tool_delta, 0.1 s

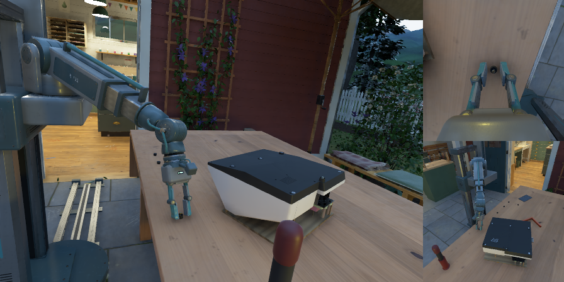R -49 383 619, 22 93 -30, -82 0 -58, 26. Base. Camera 1163, 3 26 96, 100 -10 0

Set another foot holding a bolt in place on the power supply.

R500500500500500500485 B500500500
